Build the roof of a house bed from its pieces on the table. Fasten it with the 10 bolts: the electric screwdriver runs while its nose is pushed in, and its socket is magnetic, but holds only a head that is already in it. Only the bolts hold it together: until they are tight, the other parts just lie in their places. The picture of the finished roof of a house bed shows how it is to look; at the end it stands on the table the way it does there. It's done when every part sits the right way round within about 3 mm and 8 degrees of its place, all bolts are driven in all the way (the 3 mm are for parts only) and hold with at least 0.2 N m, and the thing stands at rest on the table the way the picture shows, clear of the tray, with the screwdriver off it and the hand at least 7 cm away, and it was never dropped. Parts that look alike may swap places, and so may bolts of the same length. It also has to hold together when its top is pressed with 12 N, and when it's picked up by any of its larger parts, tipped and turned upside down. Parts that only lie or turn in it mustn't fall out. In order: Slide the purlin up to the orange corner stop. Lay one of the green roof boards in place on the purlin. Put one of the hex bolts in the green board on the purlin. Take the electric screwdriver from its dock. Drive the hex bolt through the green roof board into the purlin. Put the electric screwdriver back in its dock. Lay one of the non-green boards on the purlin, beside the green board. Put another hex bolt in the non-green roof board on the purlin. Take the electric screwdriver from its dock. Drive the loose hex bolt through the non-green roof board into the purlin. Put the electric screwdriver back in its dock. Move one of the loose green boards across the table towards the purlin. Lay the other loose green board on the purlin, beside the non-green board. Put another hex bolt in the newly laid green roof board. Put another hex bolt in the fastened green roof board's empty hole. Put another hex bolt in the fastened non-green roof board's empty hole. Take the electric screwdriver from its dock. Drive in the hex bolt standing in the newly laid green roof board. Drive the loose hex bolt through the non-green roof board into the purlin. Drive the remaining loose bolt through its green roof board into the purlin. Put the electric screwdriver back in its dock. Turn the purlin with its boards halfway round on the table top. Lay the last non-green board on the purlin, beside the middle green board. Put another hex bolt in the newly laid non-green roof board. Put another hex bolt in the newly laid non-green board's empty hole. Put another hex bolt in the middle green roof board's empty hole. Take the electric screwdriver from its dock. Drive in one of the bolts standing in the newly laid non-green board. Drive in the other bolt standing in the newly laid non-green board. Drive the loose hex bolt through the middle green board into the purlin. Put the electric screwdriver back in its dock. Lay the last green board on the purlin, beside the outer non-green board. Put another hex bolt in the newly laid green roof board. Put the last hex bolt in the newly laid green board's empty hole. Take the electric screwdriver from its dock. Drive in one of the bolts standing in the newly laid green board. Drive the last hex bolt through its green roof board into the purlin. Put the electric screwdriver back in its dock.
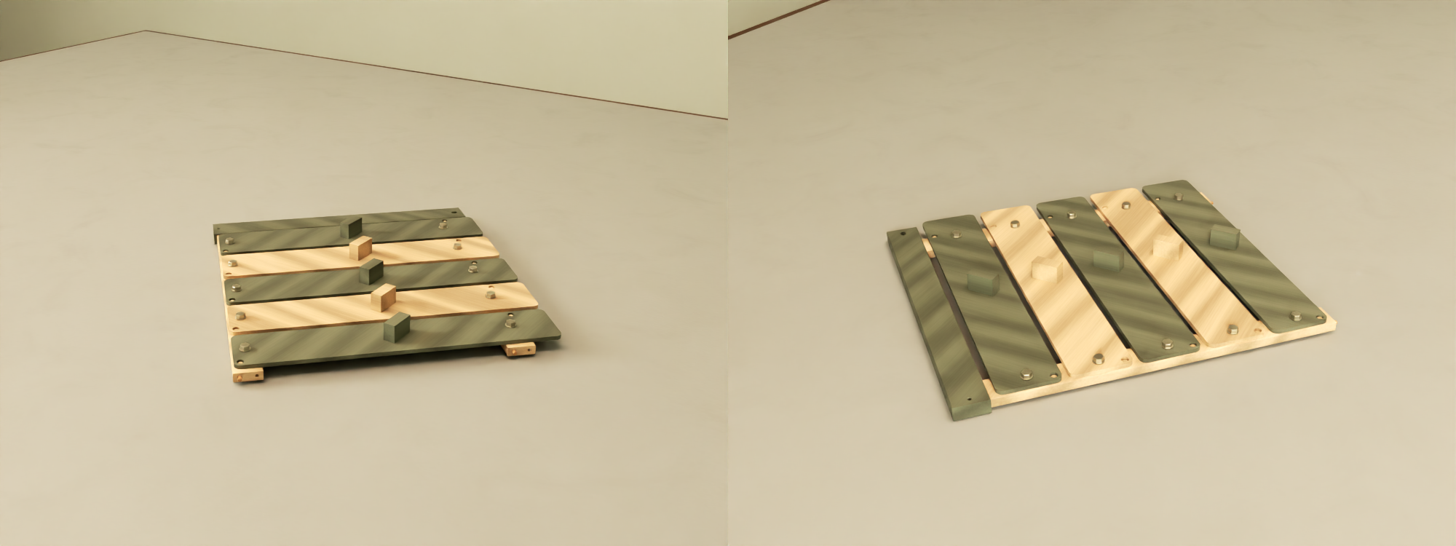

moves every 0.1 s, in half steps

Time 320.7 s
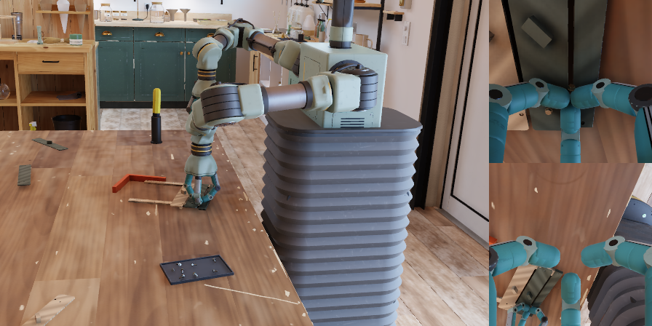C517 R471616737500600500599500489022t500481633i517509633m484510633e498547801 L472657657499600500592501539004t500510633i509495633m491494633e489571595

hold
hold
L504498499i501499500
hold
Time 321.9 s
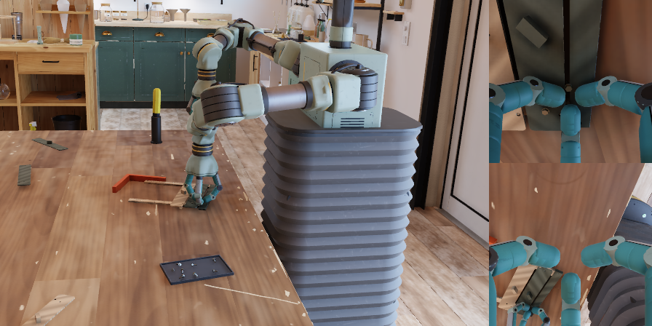C517 R471616737500600500599500489022t500481633i517509633m484510633e498547801 L473657657499600500592501539012t500514633i512493633m488493633e489571594

Li500500499
L502496499t500502500i501500500m498499500
L502494499t500502500m498499500
L500488500
L500480500
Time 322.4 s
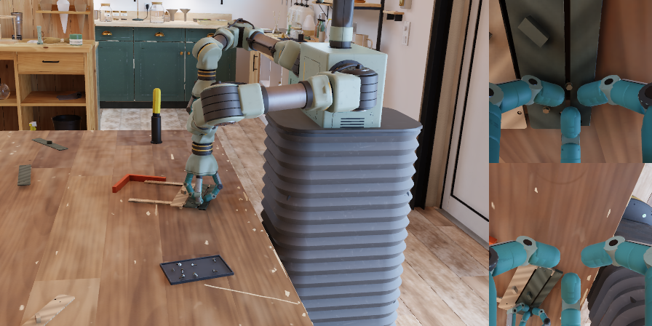C517 R471616737500600500599500489022t500481633i517509633m484510633e498547801 L472656657499600500592501539015t500516633i513493633m487492633e489570594

L498474501
L500472500
L501478497
L501488497
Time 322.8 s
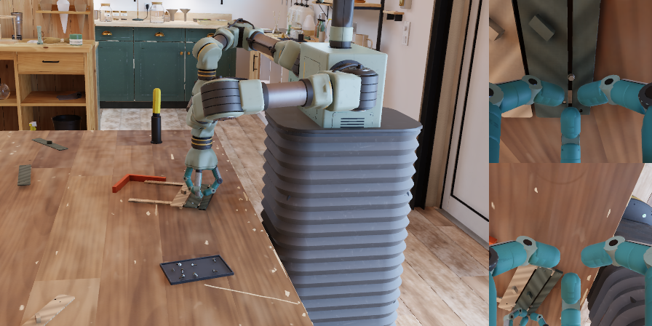C517 R471616738500600500599500489022t500481633i517509633m484510633e498547801 L472652657499600500592501539015t500516633i513493633m486492633e489567594

hold
hold
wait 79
L503492497
L504484494
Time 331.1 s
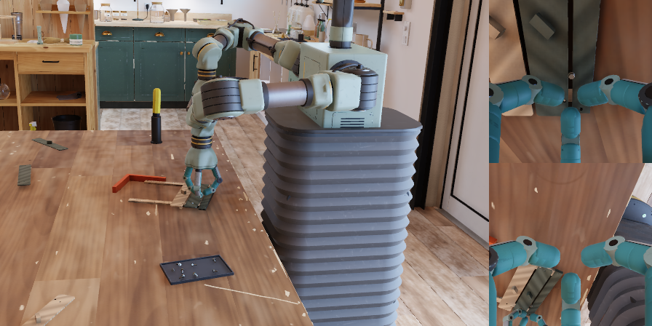C517 R471616738500600500599500489022t500481633i517509633m484510633e498547801 L472651657499600500592501539015t500516633i513493633m486492633e489567594

L507470486
L515460473
L522454453499500498500
L528450435
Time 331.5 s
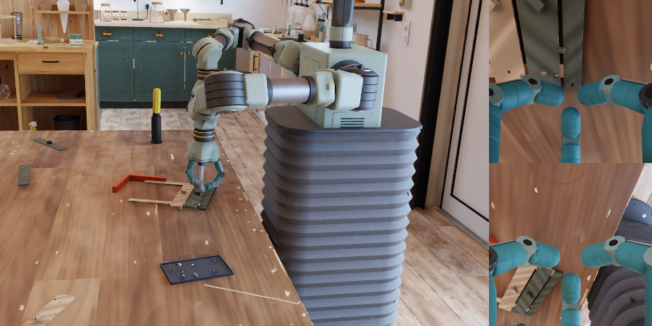C517 R471616738500600500599500489022t500481633i517509633m484510633e498547801 L475644651499600500592501539015t500516633i513493633m486492633e491562589

L531450421
L536452412
L539454407
L542454404
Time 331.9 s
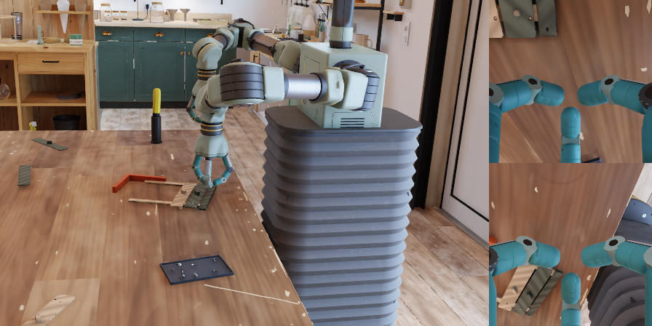C517 R471616737500600500599500489022t500481633i517509633m484510633e498547801 L481635634499600500592501539015t500516633i513493633m486492633e500554574

L542452404
L540452405
L539452407
L541454408
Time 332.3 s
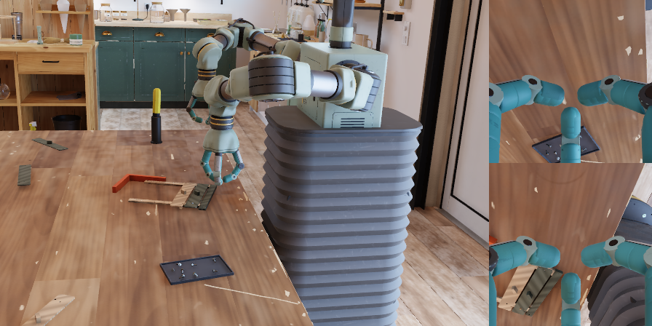C517 R471616737500600500599500489022t500481633i517509633m484510633e498547801 L488627616499600500592501539015t500516633i513493633m486492633e515548558

L542454410
L542456410
L539460418
L532464429
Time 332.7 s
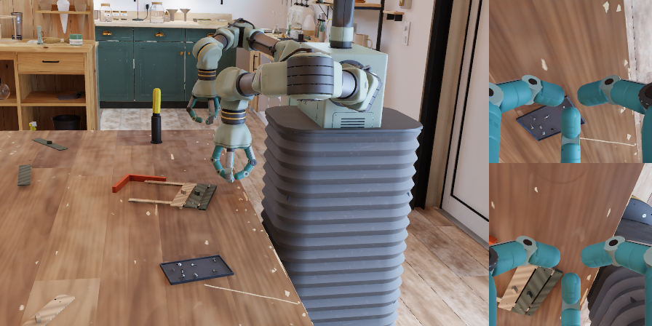C517 R471616737500600500599500489022t500481633i517509633m484510633e498547801 L495619600499600500592501539015t500516633i513493633m486492633e534544546

L522472448500500500500
L514480464
L508488482
hold
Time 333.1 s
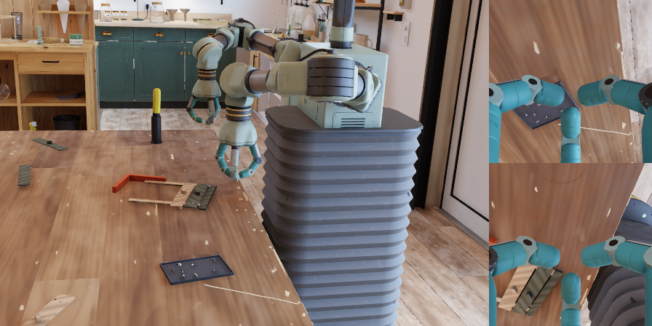C517 R471616737500600500599500489022t500481633i517509633m484510633e497547801 L498616594499600500592501539015t500516633i513493633m486492633e544544542

hold
hold
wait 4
B499497503
B495487511
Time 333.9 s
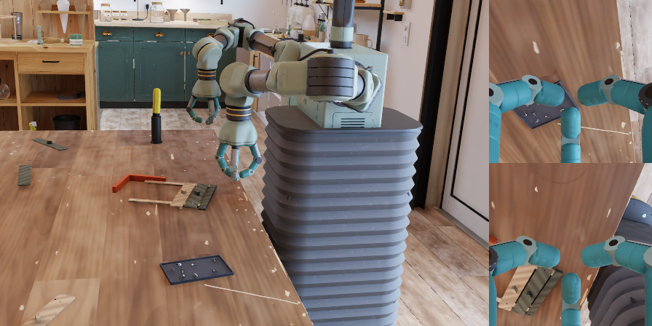C517 R471616737500600500599500489022t500481633i517509633m484510633e497547801 L498616594499600500592500539015t500516633i513493633m486492633e544544543

B491473523
L504494509 B487460534
B484451542
B481445546
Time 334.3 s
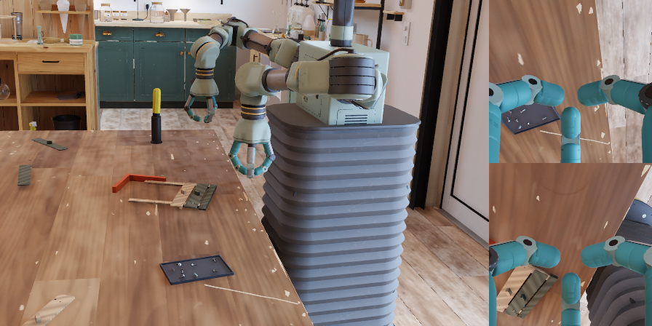C517 R468616743500600500600500498022t500481633i517509633m484510633e489547810 L509616603499600500588500547015t500516633i513493633m486492633e558544556

B481443547
B483447545
B486455539
B489465530
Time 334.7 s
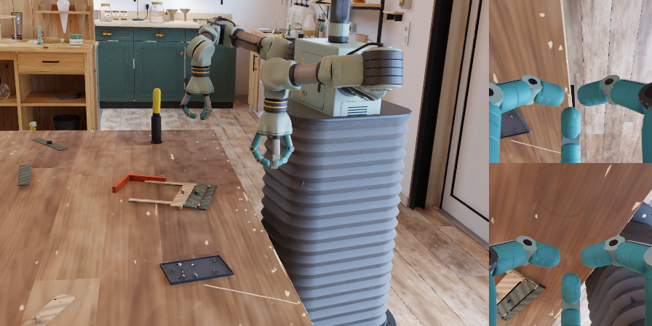C517 R464616753500600500599500511022t500481633i517509633m484510633e475547820 L522615619499600499581501559015t500516633i513493633m486492633e578544579

B492478519
hold
hold
hold
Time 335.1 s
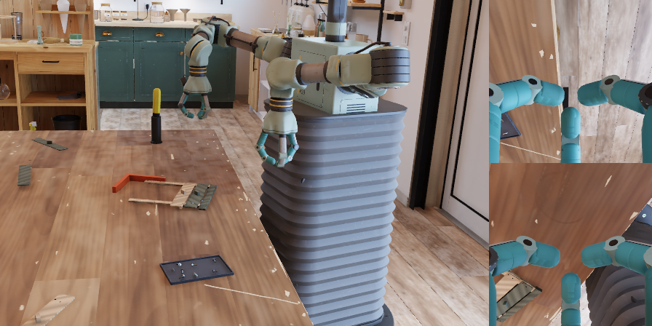C517 R462617755500600500599500514022t500481633i517509633m484510633e471546822 L525616623499600500579501561015t500516633i513493633m486492633e583544585

hold
hold
hold
hold
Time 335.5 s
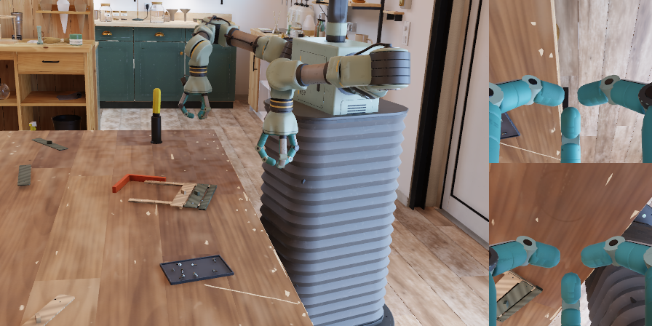C517 R462616754500600500599500514022t500481633i517509633m484510633e472547823 L525616623499600500579501561015t500516633i513493633m486492633e583544584

hold
hold
hold
hold
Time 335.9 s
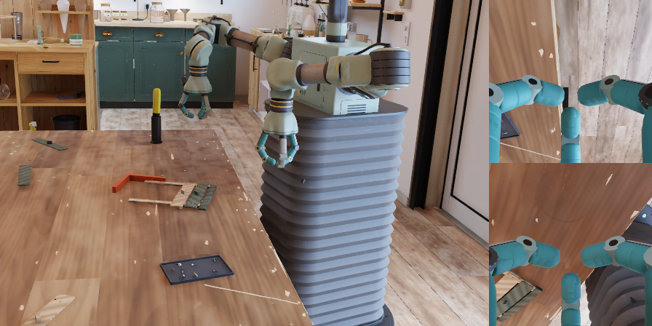C517 R462616754500600500599500514022t500481633i517509633m484510633e472547823 L525616622499600500579500561015t500516633i513493633m486492633e583544585

hold
hold
hold
R500496504500502500500t500499500i501500500m499500500
R495494515500508500500
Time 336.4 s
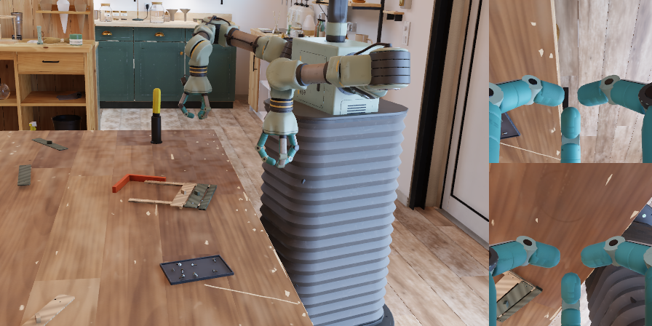C517 R462616755500600500599500514022t500481633i517509633m484510633e472547823 L525616622499600500579501561015t500516633i513493633m486492633e583544584

R485488532500518500500t500497500i503502500m497501500
R475480555500530500500
R465472574500542500500t500495500i504503500m495503500
R456468589500552500500
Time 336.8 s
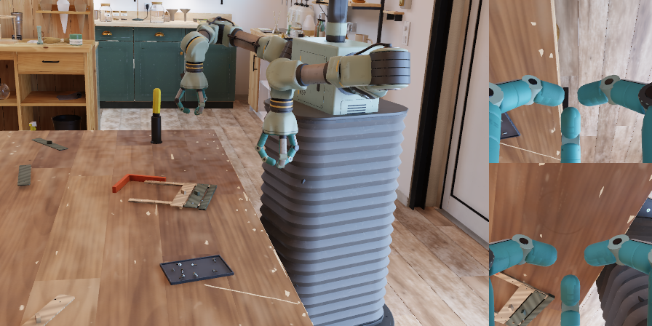C517 R458613763500600500600500496029t500477633i520511633m481511633e477548830 L525616622499600500579500561015t500516633i513493633m486492633e583544584

R450464595501556502500t500494500i505503500m495503500
R447462599501558502500
R448462598500558500500t500495500i505503500m495503500
R447464599500558500500t500496500i504502500
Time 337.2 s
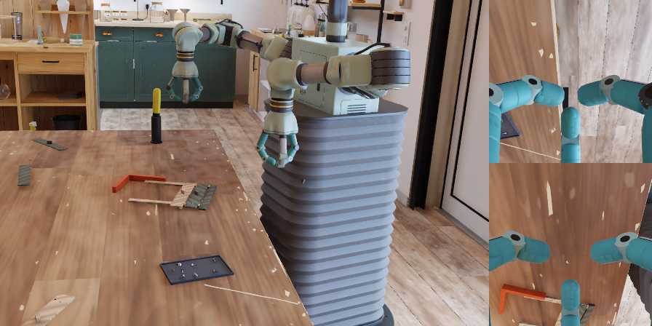C517 R448607782500600499592500460041t500471633i524514633m476514633e487551840 L525616623499600500579501561015t500516633i513493633m486492633e583544584

R447464599502558499500t500496501i505503502m495503502
R449464600503558501500t500496502i504502503m496502503
R450464602503558501500t500496504i506503506m494503506
R448464602503558501500t500496505e509492505
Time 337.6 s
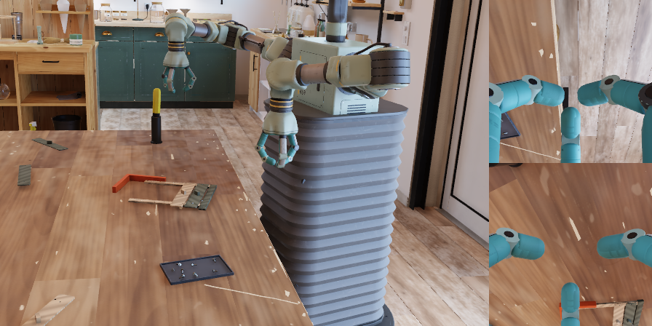C517 R438601800500600499570499429053t500466635i530517636m470517636e491553845 L525616623499600500579501561015t500516633i513493633m486492633e583544584

R447464600502558499500t500496506i505503507m495503507
R445464601503558501500t500495506
R448464598503554501500t500496505i503502505m497502505
R455464587503550501500t500496504i502501503m498502503
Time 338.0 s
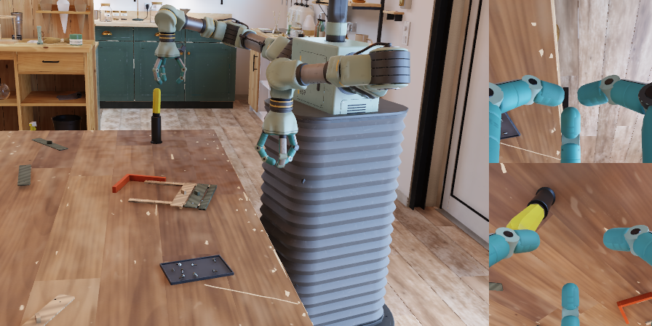C517 R428595820500600499539499408065t500461643i536521643m464520643e491551844 L525616623499600500579501561015t500516633i513493633m486492633e583544584

R465468570503542501500t500495504i502501503m498502503
R478476547503530501500
R490484528503516501500
hold
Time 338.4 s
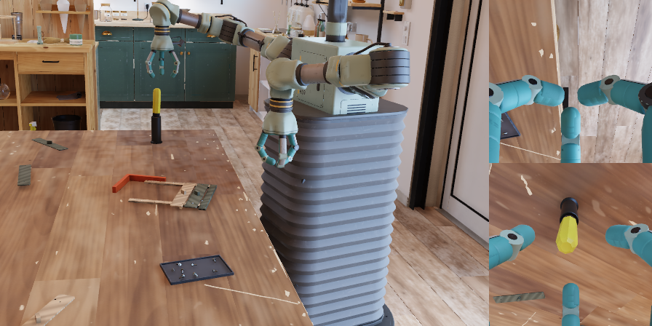C517 R422591830500600500519500402072t500456646i538522646m462522646e489548842 L525616623500600500579501561015t500516633i513493633m486492633e583544584

R501494502501502502500
hold
R502498499500500500500
hold
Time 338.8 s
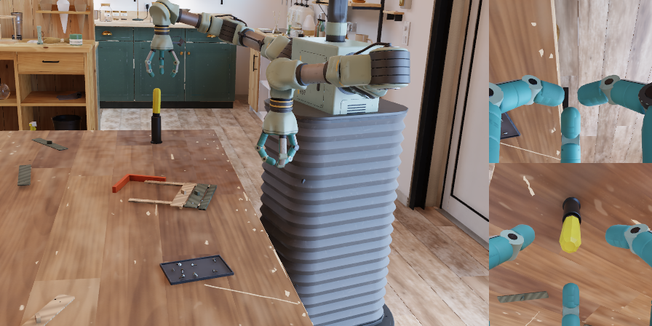C517 R422590831500600500517500401072t500456647i538522646m462522646e489548842 L525616623499600500579501561015t500516633i513493633m486492633e583544584

hold
R504496499
hold
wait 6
R502498499t500501500i499500500m501499500
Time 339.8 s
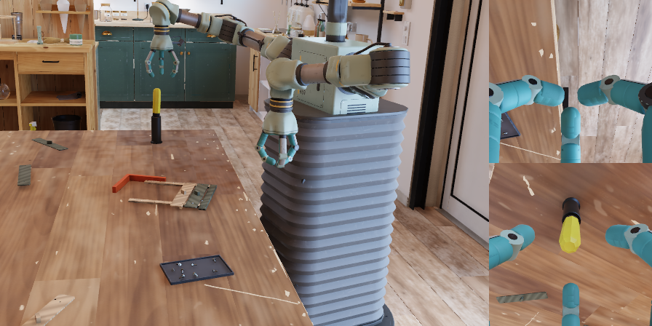C517 R422590830500600500517500402072t500456647i538522646m462522646e489548842 L525616623499600500579501561015t500516633i513493633m486492633e583544584

R499508496498500501500t500505499i494497499m506496499
R493520492t500510498i488493497m513492497
R486540491496500501500t500516496i480488493m520488493
R482556488496500501500t500514496
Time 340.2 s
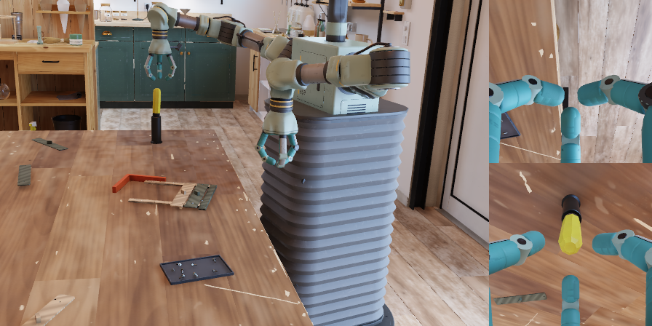C517 R420596829500600499518499402040t500469644i523513642m478513642e488550841 L525616623499600500579501561015t500516633i513493633m486492633e583544584

R485572489494500502500t500512495i485491492m514492492
R490578491t500509494i490494491m510494491
R495582493t500491498i513508497m487508497
R500582494t500485500i519511503m480511504
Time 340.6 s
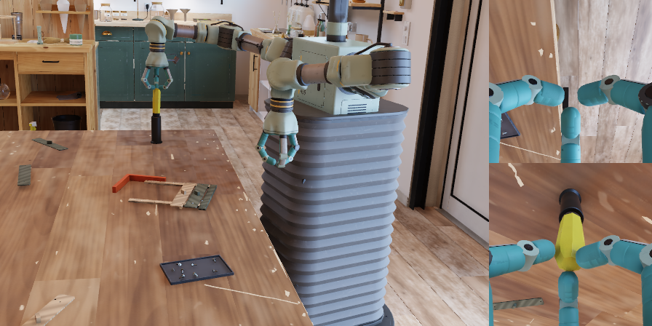C517 R417607827498600496518496402020t500476639i515505630m486506630e487554841 L525616622499600500579501561015t500516633i513493633m486492633e582544585

R504594500i521516509m477516509
R498580501t500494499i512509505m487509505
R501546502i503502501m497502501
R504526500m502499500e497502497
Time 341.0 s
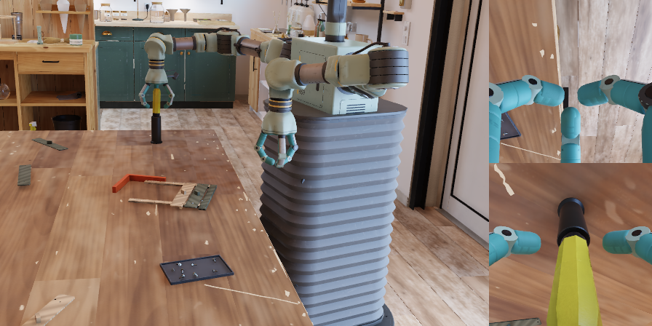C517 R417623827500600497518497402061t500463639i533520639m466520639e486559841 L525616623500600500579500561015t500516633i513493633m486492633e582544585

R504510499
R503502497
hold
hold
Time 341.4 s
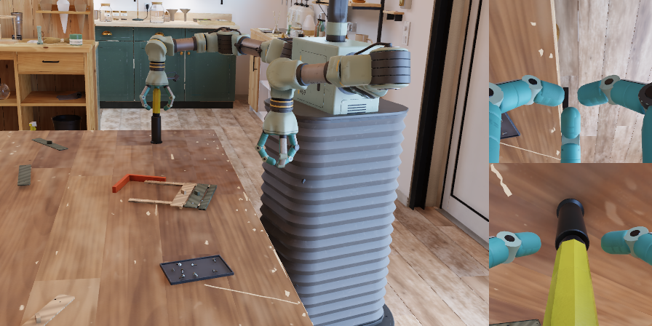C517 R417625827499600496517497402059t500463639i533519639m468519639e486559841 L525616623499600500579501561015t500516633i513493633m486492633e583544584

hold
hold
hold
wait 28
R502498499
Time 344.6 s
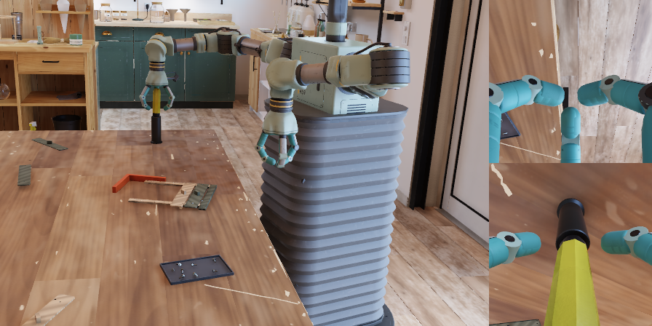C517 R417625827499600496518497402059t500463639i533519639m468519639e486559841 L525616623500600500579501561015t500516633i513493633m486492633e583544584

R502502499
R503508497
R503510497499500498500
R503510497
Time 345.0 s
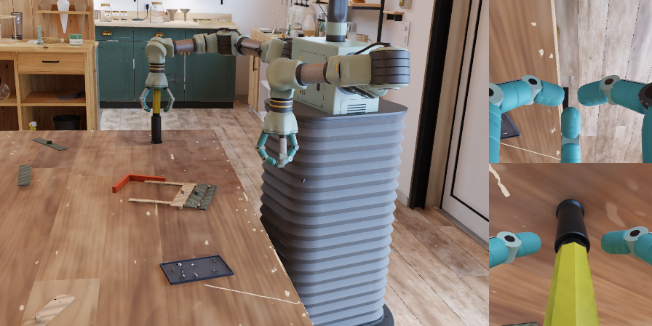C517 R417627827500600496518496402059t500463639i533519639m468519639e486559841 L525616623499600500579501561015t500516633i513493633m486492633e583544584

R503508497
R503506497
R501504497498500501500
R502504499
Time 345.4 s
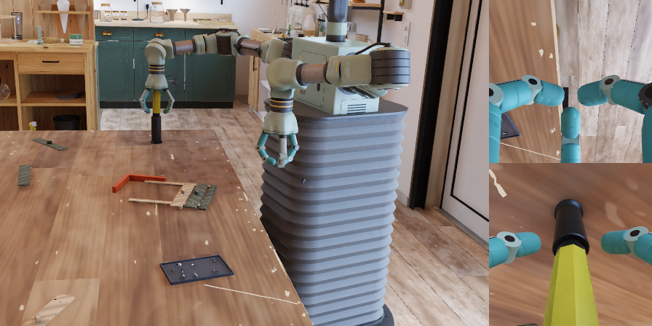C517 R417628826500600495518495402059t500463639i533519639m468519639e486559841 L525616623499600500579501561015t500516633i513493633m486492633e583544584

R502502499
hold
R503500501
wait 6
Re497524499
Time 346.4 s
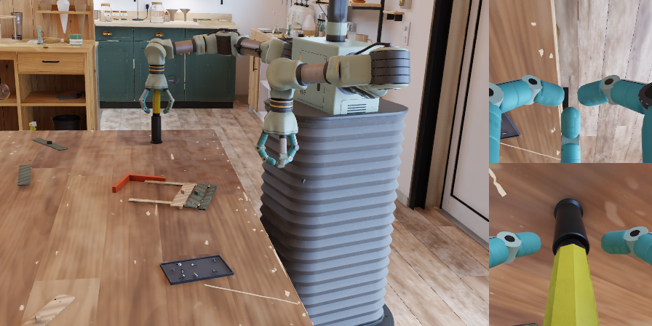C517 R417628826500600495518495402059t500463639i533519639m468519639e486560841 L525616623499600500579501561015t500516633i513493633m486492633e583544584

hold
hold
hold
hold
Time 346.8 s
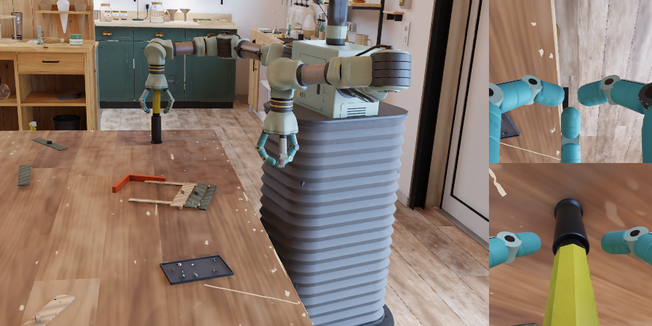C517 R417628826500600495518495402059t500463639i533519639m468519639e486562841 L525616623499600500579501561015t500516633i513493633m486492633e583545585

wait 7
R504500499
R504502499498500501500
hold
hold
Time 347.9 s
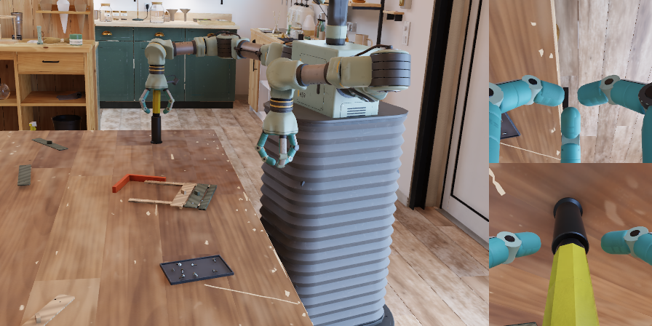C517 R417628826499600495518495402059t500463639i533519639m468519639e486563841 L525616623499600500579501561015t500516633i513493633m486492633e583545585

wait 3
Rt500502498i496498495m504498495
Rt500512494i489494494m510494494
Ri490494495m510494495
Ri491495497m509495497
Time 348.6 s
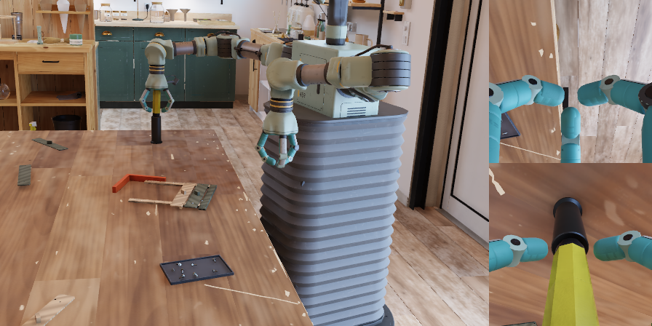C517 R417628826499600494518494402040t500472634i525514634m476514634e486563841 L525616623499600500579501561015t500516633i513493633m486492633e583545585

Ri494497499m505497499
Rt500502500i495497500m505497500
Rt500502500i496497500m504497500
Rt500503500i499499500m500500499
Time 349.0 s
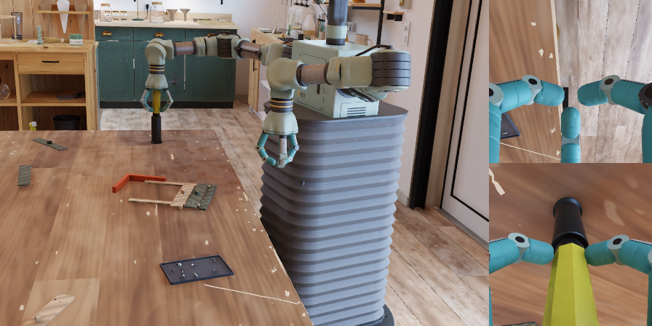C517 R417628826499600494518494402029t500476633i519511633m481511633e486563841 L525616623499600500579501561015t500516633i513493633m486492633e583545585

R503502501t500503499i498499499m502499499
Rt500505498i494496496m506496496
Rt500508496i489493493m512493493
Rt500510494i485491490m515491490
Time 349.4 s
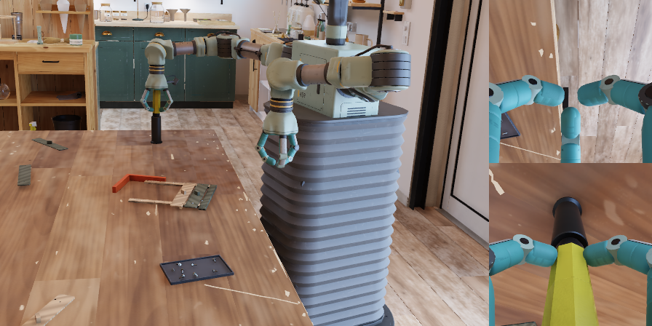C517 R417628825499600494518494402025t500479632i518510632m482510632e486563841 L525616623499600500579501561015t500516633i513493633m486492633e583545585

Ri486492490
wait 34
R503496503
R503488503m514492490
R503470503
R503450503
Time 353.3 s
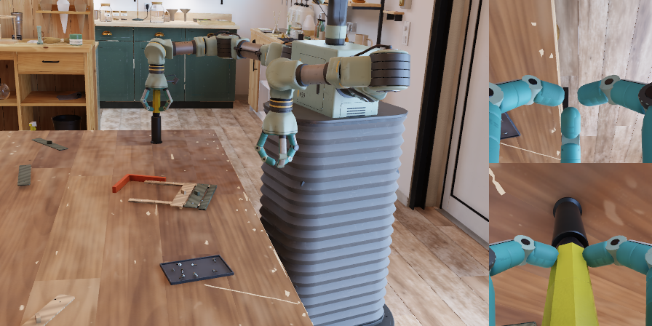C517 R417627826500600494518495402025t500480632i517510632m482510632e486562841 L525616623500600500579500561015t500516633i513493633m486492633e583545585

R503430503
R503422503
R505416502
R505416502
